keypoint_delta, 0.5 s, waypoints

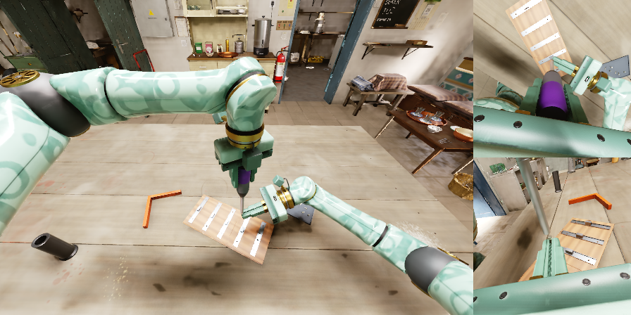R 28 482 249, -93 29 -23, -24 0 97, 2. L 15 300 245, 1 100 -1, 91 0 41, 33. Base. Camera 1344, 0 68 73, 100 0 0

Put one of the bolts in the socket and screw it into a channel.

R499494501502500497500500505 L500499500491500496509500504 B500500500
